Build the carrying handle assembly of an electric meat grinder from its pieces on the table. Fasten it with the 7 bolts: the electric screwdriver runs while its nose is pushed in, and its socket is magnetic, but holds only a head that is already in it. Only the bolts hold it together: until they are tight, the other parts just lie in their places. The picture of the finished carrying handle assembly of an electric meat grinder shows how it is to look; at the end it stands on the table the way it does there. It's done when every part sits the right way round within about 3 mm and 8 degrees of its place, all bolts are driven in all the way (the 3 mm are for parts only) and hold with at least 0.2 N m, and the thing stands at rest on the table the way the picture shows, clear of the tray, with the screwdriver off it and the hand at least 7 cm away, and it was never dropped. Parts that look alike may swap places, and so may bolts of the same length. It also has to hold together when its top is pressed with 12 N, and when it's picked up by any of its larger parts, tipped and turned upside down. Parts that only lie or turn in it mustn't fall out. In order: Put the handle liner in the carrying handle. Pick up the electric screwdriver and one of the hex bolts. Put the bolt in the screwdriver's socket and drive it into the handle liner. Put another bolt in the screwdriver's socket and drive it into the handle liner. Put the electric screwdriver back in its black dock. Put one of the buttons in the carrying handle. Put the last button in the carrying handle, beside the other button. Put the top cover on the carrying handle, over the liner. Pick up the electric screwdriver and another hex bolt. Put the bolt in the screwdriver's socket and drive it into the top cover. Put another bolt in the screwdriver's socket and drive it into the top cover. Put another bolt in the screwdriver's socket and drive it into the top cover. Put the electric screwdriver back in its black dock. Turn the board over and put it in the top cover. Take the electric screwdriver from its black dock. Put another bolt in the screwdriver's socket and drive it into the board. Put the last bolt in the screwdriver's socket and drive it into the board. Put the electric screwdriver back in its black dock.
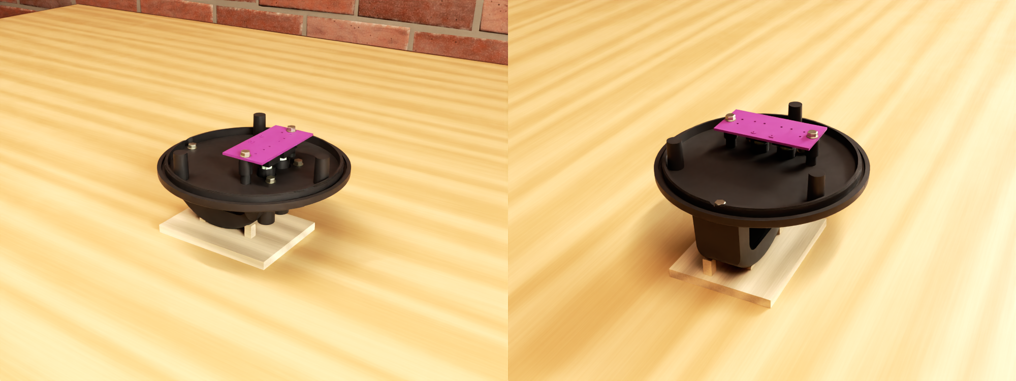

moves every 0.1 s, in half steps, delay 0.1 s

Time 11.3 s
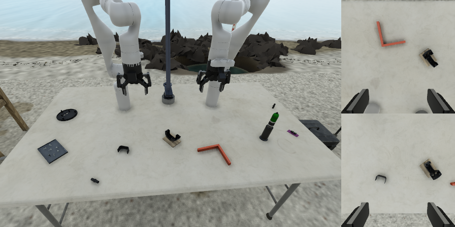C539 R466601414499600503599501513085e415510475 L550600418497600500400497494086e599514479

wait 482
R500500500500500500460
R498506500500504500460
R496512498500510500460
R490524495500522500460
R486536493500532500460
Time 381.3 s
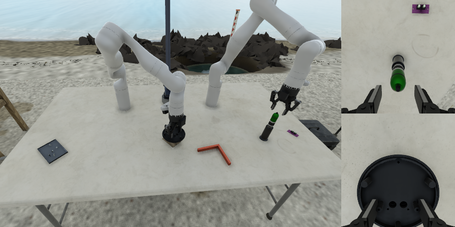C539 R512663416498600503570499572063e442544423 L647632425501600497556497417052e611515485

R500498502496498504500
hold
R500500500498500502500
R500504500
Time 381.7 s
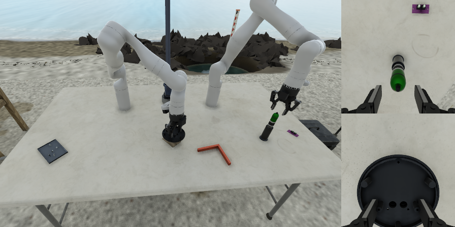C539 R512663416496600500569502572063e444544424 L647632425501600497556497417052e611515485

R500504500
R498504500
R500504500
hold
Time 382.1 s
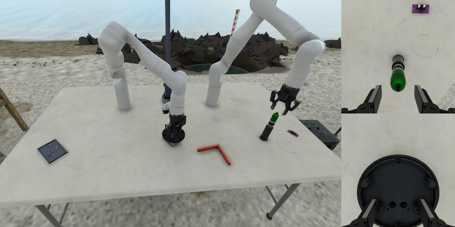C539 R512664416496600500569503572063e445544424 L647632425501600497556497417052e611515485

hold
hold
hold
hold
hold
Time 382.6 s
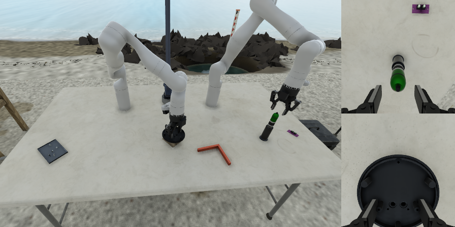C539 R512664416496600500569503572063e445544424 L647632425501600497556497417052e611515485

hold
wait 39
R500498500
R502498500502500500500
hold
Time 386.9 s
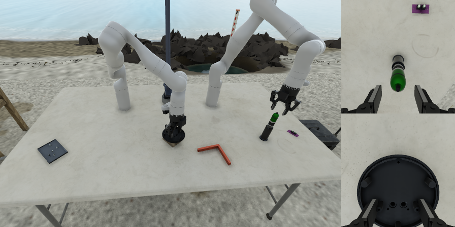C539 R512664416496600500569503572063e445544424 L647632425501600497556497417052e611515485

R500502500
R500504500
R500506500
hold
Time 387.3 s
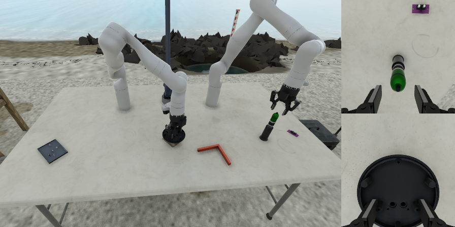C539 R513664416496600501569502572063e445544423 L647632425501600497556497417052e611515485

R500506500
hold
hold
hold
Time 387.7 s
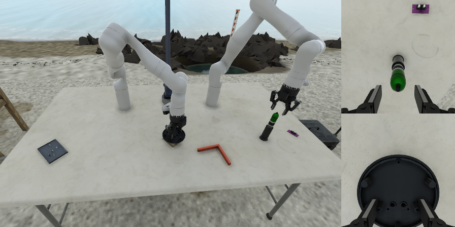C539 R513665416495600501569502572063e445545423 L647632425501600497556497417052e611515485

hold
hold
hold
hold
hold
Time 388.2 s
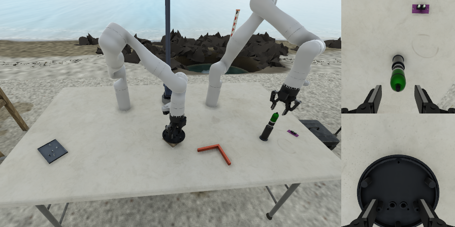C539 R513665416496600501569502572063e445545423 L647632425501600497556497417052e611515485

hold
hold
hold
hold
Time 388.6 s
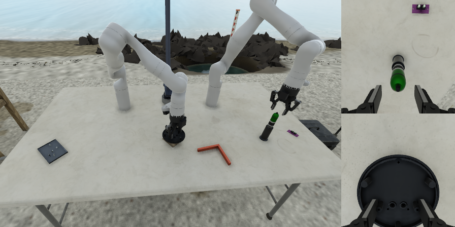C539 R513665416496600501569502572063e445545423 L647632425501600497556497417052e611515485

hold
hold
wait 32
R500500500500500498500
R498500500500500494500
